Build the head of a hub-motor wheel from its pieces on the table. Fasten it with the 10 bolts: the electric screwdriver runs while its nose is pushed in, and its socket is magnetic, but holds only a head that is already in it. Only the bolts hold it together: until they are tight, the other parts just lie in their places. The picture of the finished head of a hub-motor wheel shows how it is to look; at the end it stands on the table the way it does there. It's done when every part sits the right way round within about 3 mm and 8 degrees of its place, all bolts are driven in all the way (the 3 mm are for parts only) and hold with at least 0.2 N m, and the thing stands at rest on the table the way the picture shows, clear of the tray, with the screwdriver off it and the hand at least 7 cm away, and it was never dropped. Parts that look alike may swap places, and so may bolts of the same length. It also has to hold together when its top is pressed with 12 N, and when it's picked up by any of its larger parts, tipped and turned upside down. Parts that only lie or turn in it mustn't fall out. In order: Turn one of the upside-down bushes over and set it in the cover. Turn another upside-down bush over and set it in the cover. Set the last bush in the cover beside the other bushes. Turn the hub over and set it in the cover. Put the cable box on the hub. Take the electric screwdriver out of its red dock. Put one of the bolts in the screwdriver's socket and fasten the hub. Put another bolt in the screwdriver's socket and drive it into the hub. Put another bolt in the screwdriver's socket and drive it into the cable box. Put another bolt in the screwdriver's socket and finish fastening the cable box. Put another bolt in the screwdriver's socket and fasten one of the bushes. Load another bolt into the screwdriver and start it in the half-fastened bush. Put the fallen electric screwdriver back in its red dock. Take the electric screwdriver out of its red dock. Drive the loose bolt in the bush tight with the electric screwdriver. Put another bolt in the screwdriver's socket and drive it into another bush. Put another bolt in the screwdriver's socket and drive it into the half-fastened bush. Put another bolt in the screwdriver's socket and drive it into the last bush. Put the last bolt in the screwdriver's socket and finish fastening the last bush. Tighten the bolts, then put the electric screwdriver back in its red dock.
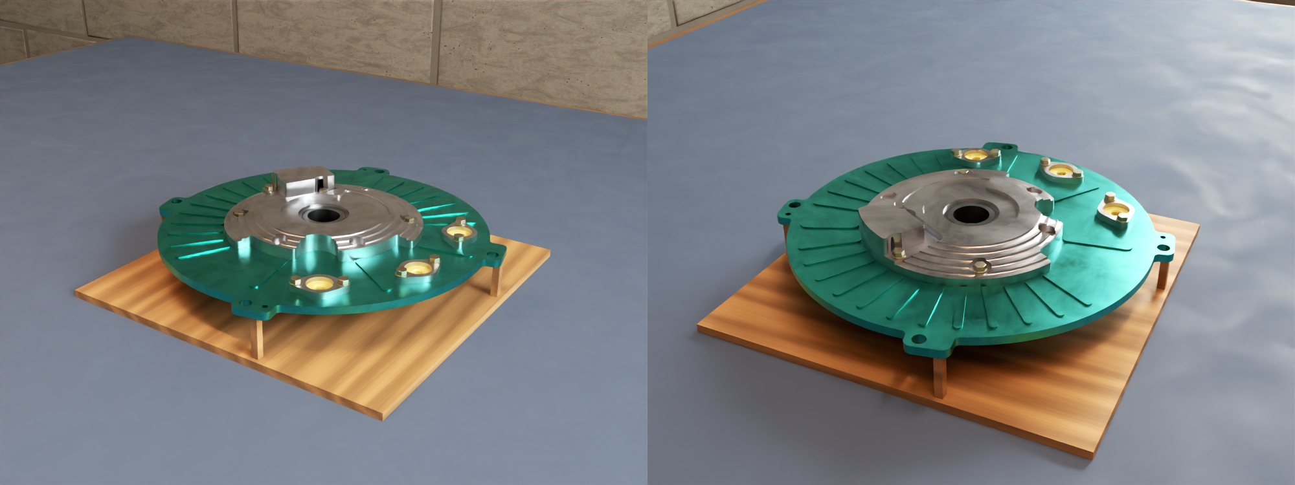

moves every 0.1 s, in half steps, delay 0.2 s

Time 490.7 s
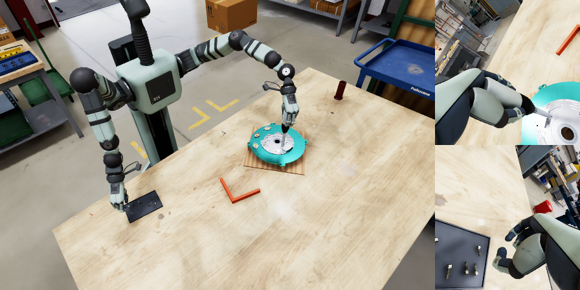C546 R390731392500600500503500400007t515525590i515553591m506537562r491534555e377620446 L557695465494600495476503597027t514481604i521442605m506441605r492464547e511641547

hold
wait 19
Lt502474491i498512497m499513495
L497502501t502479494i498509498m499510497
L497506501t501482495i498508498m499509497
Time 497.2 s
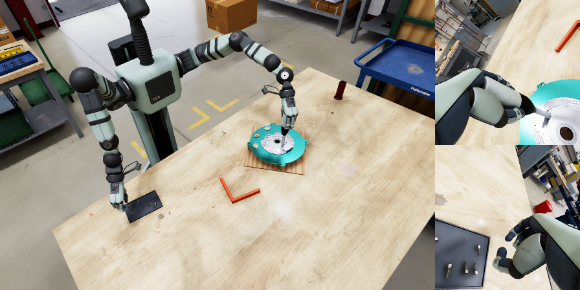C546 R390731392500600500503500400007t515525590i515553591m506537562r491534555e377620446 L557699464496600495477504597027t513481604i520441605m506441605r492465548e512643547

L499512504
hold
hold
hold
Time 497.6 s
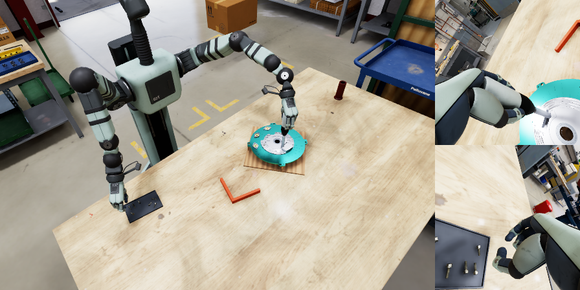C546 R390731392500600500503500400007t515525590i515553591m506537562r491534555e377620446 L557699464496600495477504597027t513481604i520441605m506441605r492464547e512643547

L499512504
hold
hold
L499512504
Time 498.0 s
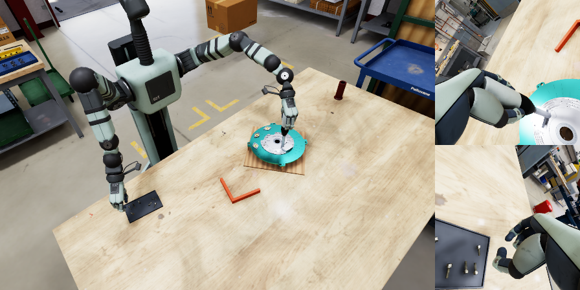C546 R390731392500600500503500400007t515525590i515553591m506537562r491534555e377620446 L557700464496600495477504597027t513481604i520441605m506441605r492464547e512643547

hold
hold
hold
L499512504
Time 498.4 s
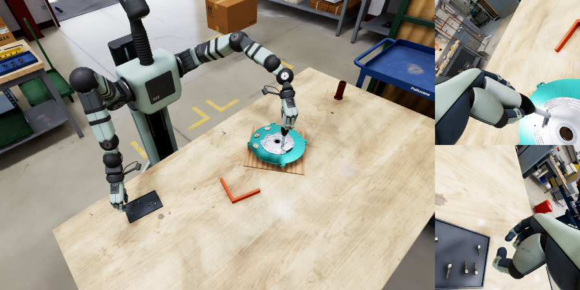C546 R390731392500600500503500400007t515525590i515553591m506537562r491534555e377620446 L557700464496600495477503597027t513481604i520441605m506441605r492464547e512643547

hold
hold
L498512506m499513495
Lt490469488
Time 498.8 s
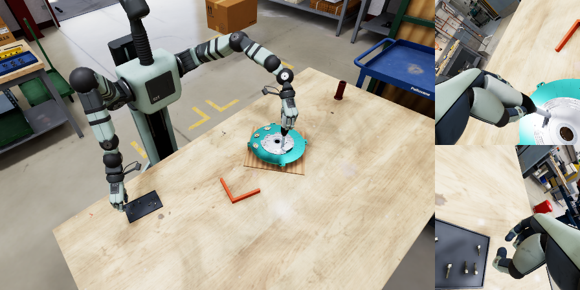C546 R390731392500600500503500400007t515525590i515553591m506537562r491534555e377620446 L557700464496600495476504597025t523480604i519441605m505444604r492464547e512643547

Lt487469488i500518495m500510496
hold
Lt495469487i499517495m500513495
hold
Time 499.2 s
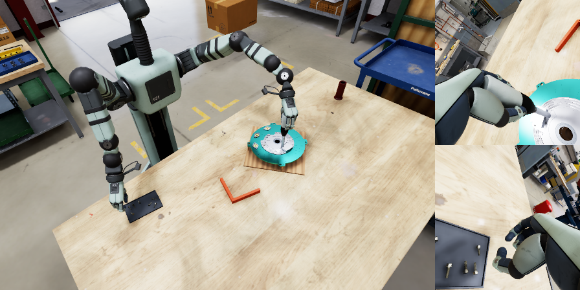C546 R390731392500600500503500400007t515525590i515553591m506537562r491534555e377620446 L557700465495600495476504597027t515481604i520441605m504442605r492464547e513643547

hold
Lt502469488e464456463
L499510504i497515495
L494502511t503469489i497513496m501512495
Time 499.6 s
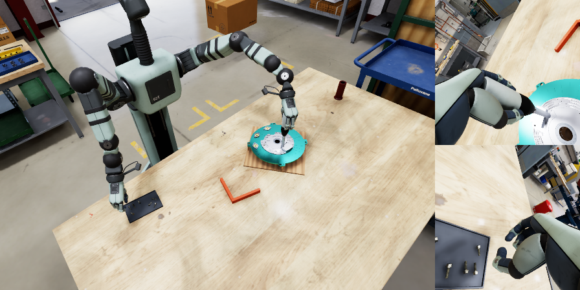C546 R390731392500600500503500400007t515525590i515553591m506537562r491534555e377620446 L557700464495600495476504597027t510481604i521442605m504442605r492464547e512643547

L497492510t504469489
L499484508t504470489
L499478508m499514495
R497498503500500500500 L499472504t505471490
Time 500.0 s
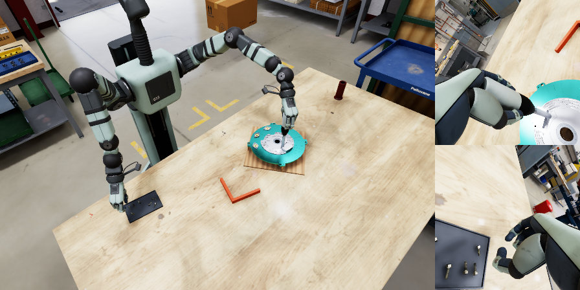C546 R390732392500600500503500400007t515525590i515553591m506537562r491534555e377620446 L557699464495600496477503597027t509481604i520442605m506441605r492464547e507636543

L497476503
L496488501
hold
hold
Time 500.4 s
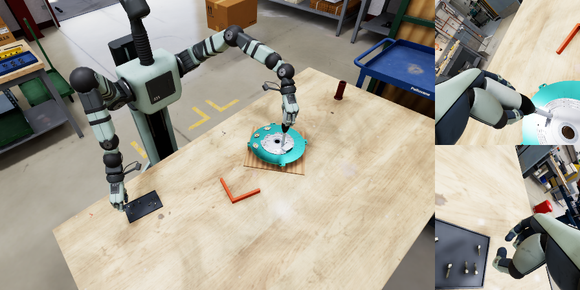C546 R390731392500600500503500400007t515525590i515553591m506537562r491534555e377620447 L557695465495600496477503597027t510481604i520442605m505441605r492464547e506635544

Lt505471490
hold
Lt506471490
Lt506471489i498515495
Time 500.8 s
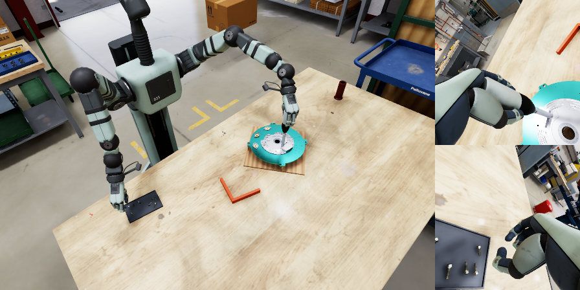C546 R390731392500600500503500400007t515525590i515553591m506537562r491534555e377620447 L557695465495600496477503597027t510481604i520442605m505441605r492464547e506635544

hold
hold
Lm500513495
hold
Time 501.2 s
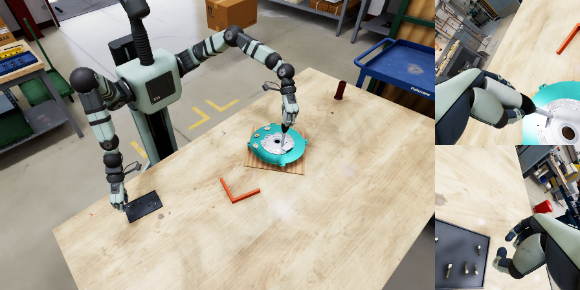C546 R390731392500600500503500400007t515525590i515553591m506537562r491534555e377620447 L557695465495600496477503597027t512481604i520441605m505442605r492464547e506635544

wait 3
R499500502
R499506502
R499514502
R501524503
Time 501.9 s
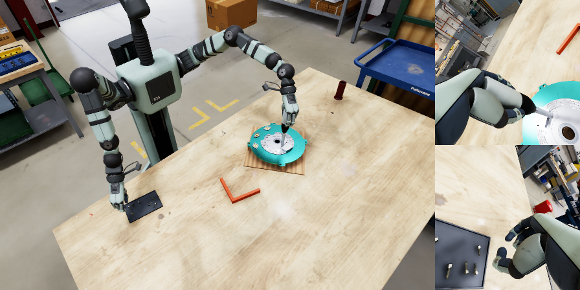C546 R390732392500600500503500400007t515525590i515553591m506537562r491534555e377621446 L557695465495600496477503597027t513481604i520441605m505442605r492464547e506635544

R503534503
R504536501
R504532501
R501522503
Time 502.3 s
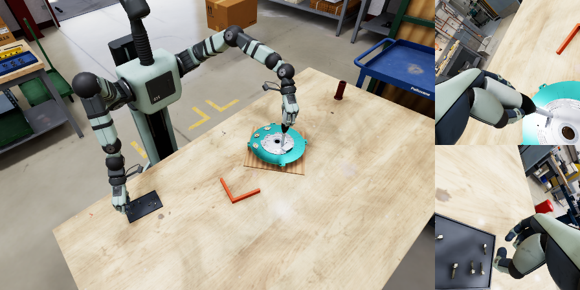C546 R391737392500600500503500400007t515525590i515553591m506537562r491534555e379624443 L557695465495600496477503597027t513481604i520441605m505442605r492464547e506635544

R499514502
hold
R497500501
hold
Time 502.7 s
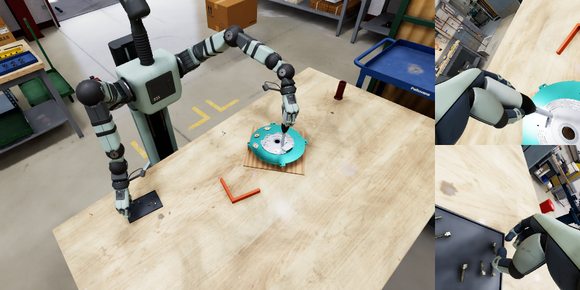C546 R391743392500600500503500400007t515525590i515553591m506537562r491534555e380628440 L557695465495600496477503597027t513481604i520441605m505442605r492464547e506635544

hold
hold
Li497516495
hold
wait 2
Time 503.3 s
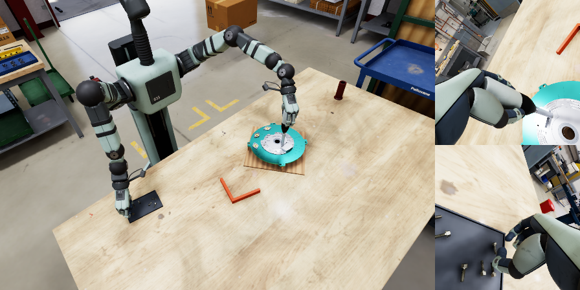C546 R391743392500600500503500400007t515525590i515553591m506537562r491534555e380629440 L557695465495600496477503597027t513481604i520441605m505442605r492464547e506635544

hold
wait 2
R499500502
R499506502500504500500 Lt503470489
R497512501500506500500
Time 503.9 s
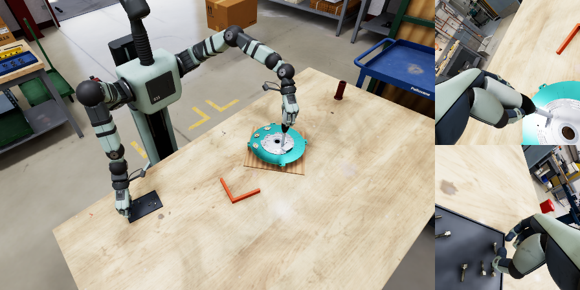C546 R391743392500600500503500400007t515525590i515553591m506537562r491534555e380629440 L557695465495600496477503597027t513481604i519441605m505442605r492464547e506635544

R497518501500506500500
R499522504500506500500 Lt502471489
R499518504
R497512503500502500500
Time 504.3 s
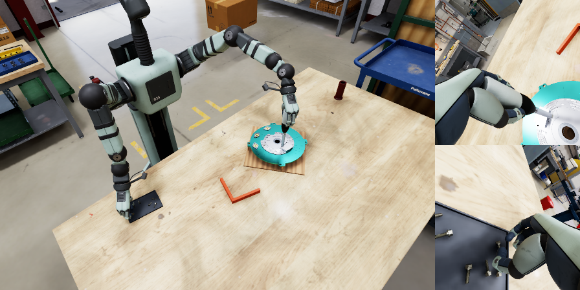C546 R391746392500600500499500400007t515525590i515553591m506537562r491534555e382631438 L557695465495600496477503597027t513481604i519441605m505442605r492464547e506635544

R497508501
R497504501
hold
Rt500501500i500499500
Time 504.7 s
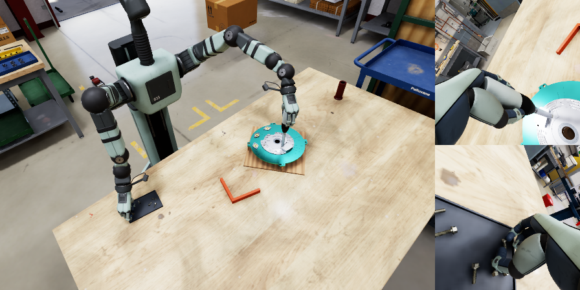C546 R391749392499600500498500400006t515525590i515553591m506537562r491534555e384634437 L557695465495600496477503597027t512481604i519441605m505442605r492464547e506635544

Rt500504500i501496500
R499498502
Rt500501500i500499500
Rt500501499i500498499
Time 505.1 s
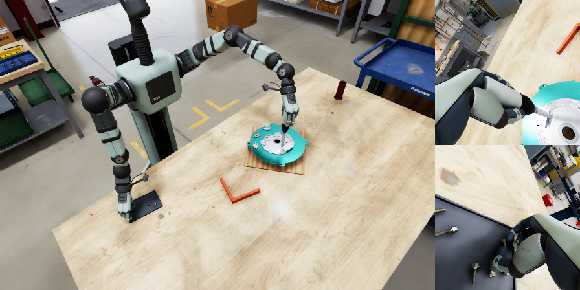C546 R391749392499600500498500400003t515527590i515551591m506537562r491534555e384634437 L557695465495600496477503597027t512481604i519441605m505442605r492464547e506635544

Rt500504498i500496498m500500498r500500498
Rt500505497i501494497m500500497
Rt500505498i501495498r500500498
Rt500504499m500500497r500500498
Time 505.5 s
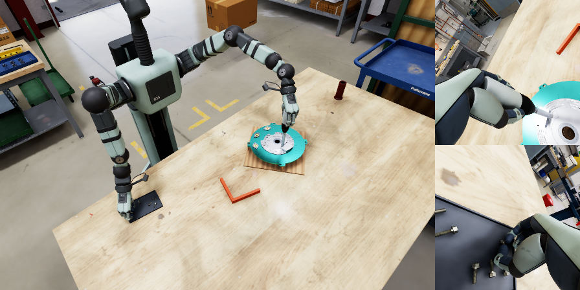C546 R391749393499600500498500400000t515530589i516547590m506537561r491534554e384634437 L557695465495600496477503597027t512481604i519441605m505442605r492464547e506635544

Ri500497500m500500497r500500498
Rt501504499r500500498
Rm500500497r500500498
Rt500499501i499503502r500500498
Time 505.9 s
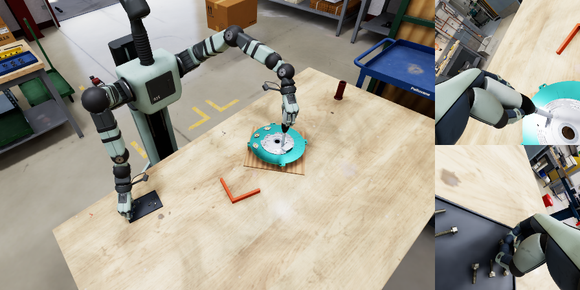C546 R391749392499600500498500400000t514532589i516544589m506537557r491534552e384634437 L557695465495600496477503597027t512481604i519441605m505442605r492464547e506635544

Rt500498501m499500500r500501499
Rt500499500i500501501m500500501
Ri500499499m500500502r500500502
Rt500503501i500497501m500500507r500499506
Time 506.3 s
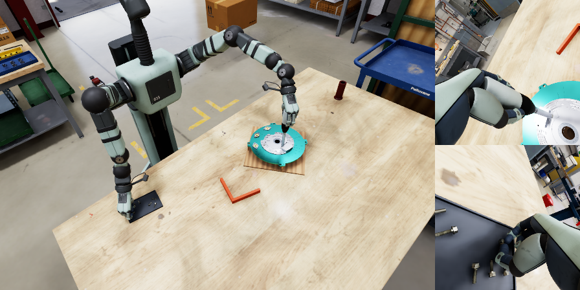C546 R391749393499600500498500400000t514531590i516547591m505537555r491535550e384634437 L557695465495600496477503597027t512481604i519441605m505442605r492464547e506635544

R497500501t500504501i500496501
Rt500504501
Rt500501499i500499499m500500501
Rt501503497i501497497m500500498r500500498
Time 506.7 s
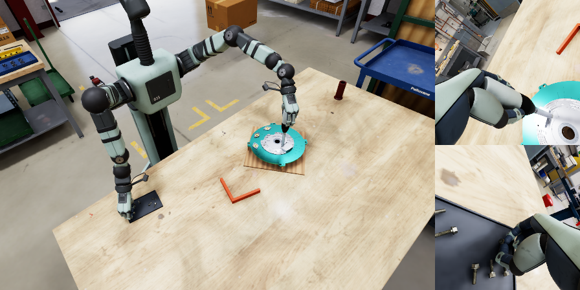C546 R391749392500600500498500400000t514533591i516544592m505536562r491534555e384634437 L557695465495600496477503597027t512481604i519441605m505442605r492464547e506635544

Rm500500497
Rt501505498i501495498r500500497
Ri501495498m500500497
Rt501506498i501494497r500500498
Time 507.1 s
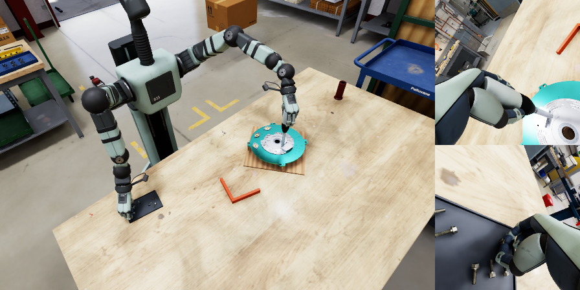C546 R391749392499600500498500400000t515533590i516545591m505536560r491534554e384634437 L557695465495600496477503597027t512481604i519441605m505442605r492464547e506635544

Rt501506497m500500497r500500498
R499500502r500500498
Rt501507496i501492495m500500497r500500498
Rt501508496r500501498
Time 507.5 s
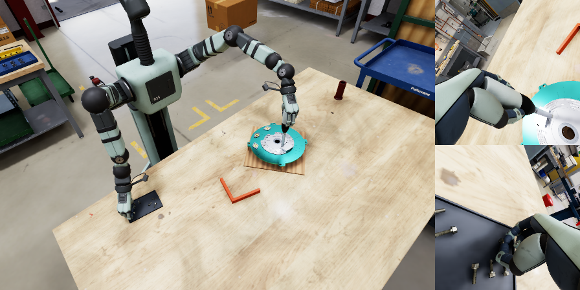C546 R391749392499600500498500400000t515533590i516544592m505536557r491534551e384634437 L557695465495600496477503597027t512481604i519441605m505442605r492464547e506635544

Ri501491495m500501498 Lt502471489
Rt502508496i501491494r500501499
Rt502509496r500501499 Li499515495
hold
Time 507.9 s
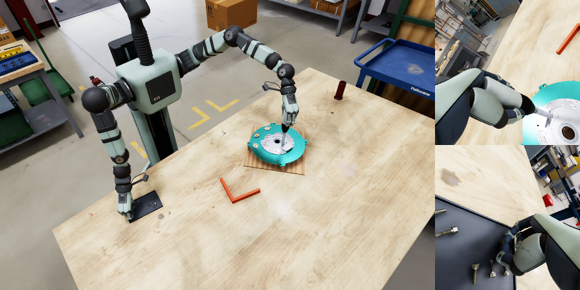C546 R391749392500600500498500400000t514534590i517544592m505537554r491535549e384634437 L557695465495600496477503597027t512481604i519441605m505442605r492464547e506635544

Rr500501499
hold
hold
Lt504471489
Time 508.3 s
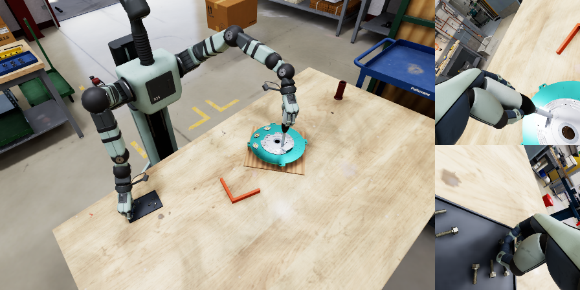C546 R391749393500600500498500400000t514534590i516544592m505537554r491536548e384634437 L557695465495600496477503597027t511481604i520442605m505441605r492464547e506635544

hold
hold
hold
hold
Ri502490494
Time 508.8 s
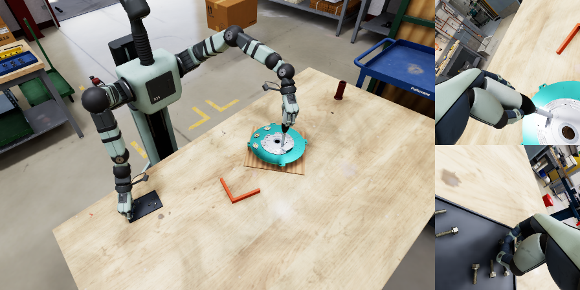C546 R391749393500600500498500400000t514534590i516544592m505537554r491536548e384634437 L557695465495600496477503597027t511481604i520441605m505441605r492464547e506635544

hold
hold
Ri502490493
hold
Li498515495
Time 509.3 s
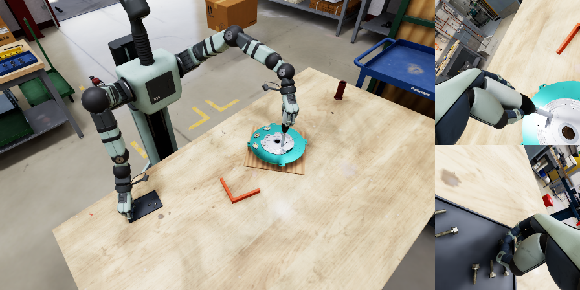C546 R391749392500600500498500400000t514534590i516544592m505537554r491536548e384634437 L557695465495600496477503597027t511481604i520441605m505441605r492464547e506635544

Lt504471489
hold
Rt503509496
R497496501 L497492501t504470489
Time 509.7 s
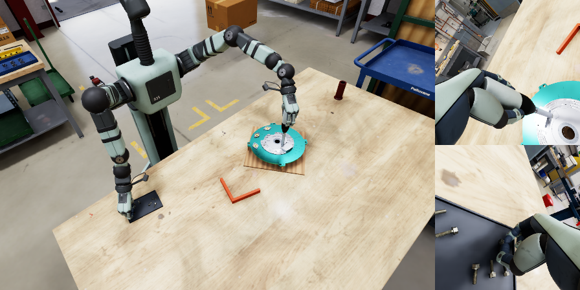C546 R391749392500600500498500400000t514534590i516544592m505537554r491536548e384634437 L557695465495600496477503597027t512481604i520441605m505441605r492464547e506635544

R499490502 L496486501
R503478503501500496500 L490478499
R509464505502498494500m500500499 L486472498
R518454510504496489500t502510495i502489492r500500499 L480466496499502502500i498516495
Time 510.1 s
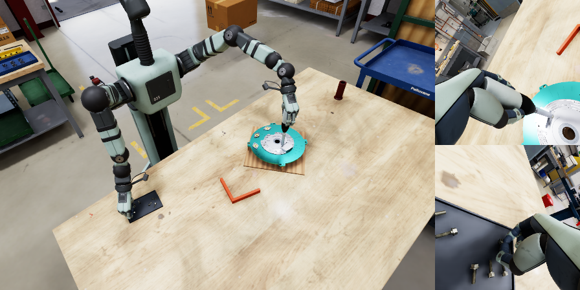C546 R392747393500600501498501400000t515534590i516544592m505537554r491536548e384633437 L557694464495600496477503597027t512481604i520441605m505442605r492464547e506634544

R529448514507496484500 L475462494499504502500
R543452516509494478500 L471460491497504501500t504470489
R552456521511492474500i502489492 L470462488497504501500
R557460525512492470500 L466466489499504502500
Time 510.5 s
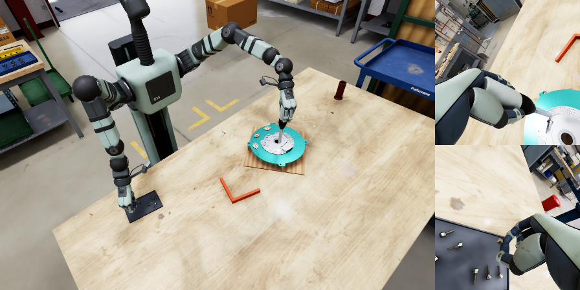C546 R397737395510599505501505400000t515534590i517544592m505537553r491536547e378625442 L553687463494600495478503598027t512481604i520441605m505442605r492464547e504631544

R560464528512492468500 L460466487499504502500
R560470530512492468500 L458468486499504504500
R560474530511492468500 L461470485499504504500
R560478530511492468500 L461474485497504503500
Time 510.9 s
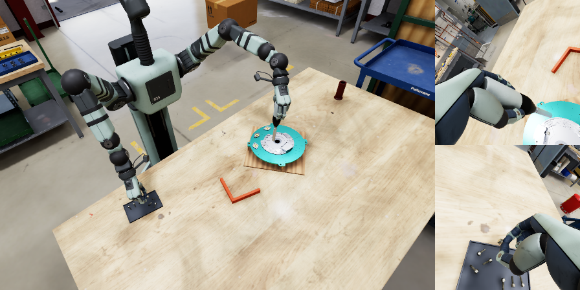C546 R413728401534593516510513401000t514534590i516544592m505537553r491536547e367621445 L544679459492599494482504598027t512481604i520441605m505442605r492464547e500626544

R556482529511492468500 L459474484497504501500t505470489
R557484531509492465500 L457474484499504502500
R562486531509492465500 L454474485499504504500
R564486529509494467500 L452476484497506503500t503470489
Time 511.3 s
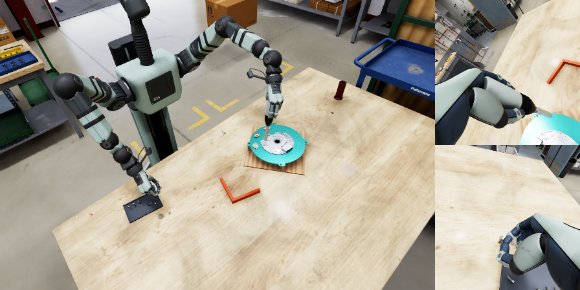C546 R425724407552582525519517403000t514534590i516544592m505537553r491536547e362623443 L536675456490599494484505599027t513481604i520441605m505442605r492464547e498624544

R563486527509494467500 L457482484497506503500
R564486529507494465500 L457482484m500512495
R565488532507494465500 L455480483499504504500
R565490532507496466500 L452478484497506503500
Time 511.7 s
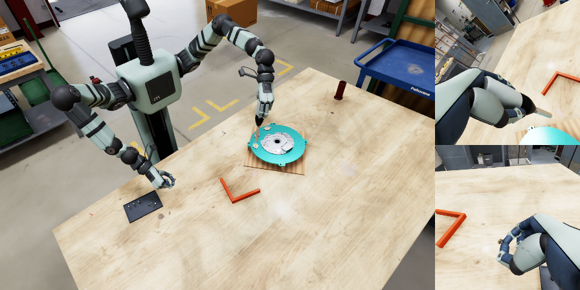C546 R440721414569564533528518406000t514534590i516544592m505537553r491536547e359630438 L527671451487599493488506599027t514481604i520441605m505442605r492464547e495621543

R564492529507496466500 L453478489497506503500
R562490529507496465500 L453478489
R563490531507496465500 L454476487499504502500t502470489
R565492534507498465500 L454478485497506503500
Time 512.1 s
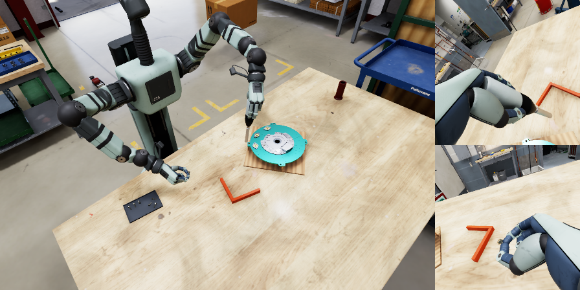C546 R456719420582543539536515408000t515534590i516544592m505537553r491536547e362642431 L516667448485598492491507599027t514481604i520441605m505442605r492464547e492619543

R569492535507498465500 L456480486497506503500
R567492534505498466500 L460484487497504503500
R563492531505500466500 L460484487497504503500
R563492531507500466500 L465486491499504502500
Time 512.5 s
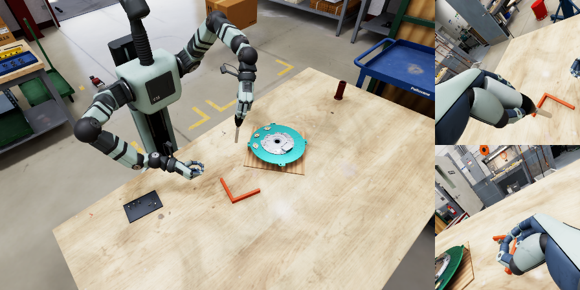C546 R473716428589515542541508409000t515534590i516544592m505537553r491536547e374660425 L505662443482598491495509600027t513481604i520441605m505442605r492464547e488617541

R565492532506500468500 L473486491499504502500t502470489
R560492530505500472500 L483488494
R551494529503500478500 L490492499
R535496522502500486500t502506497i502492494 L493492502
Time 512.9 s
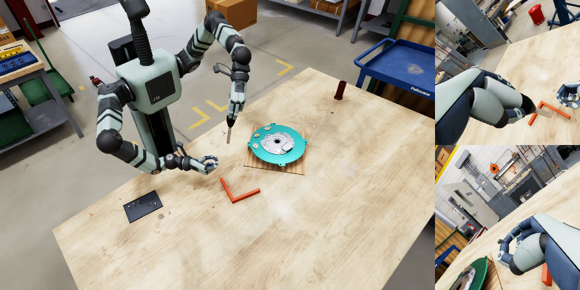C546 R485714433590494542543503410000t515534590i516544592m505537553r491536547e385672425 L500660441481598491497509600027t513481604i520441605m505442605r492464547e487617540

R521498513501502492500t501503499i501495496m500500501r500499501
R510498508t501502500i501496497m500500503r500499502
R501498503501500498500t501502499m500500504r500499503
Rr500499503
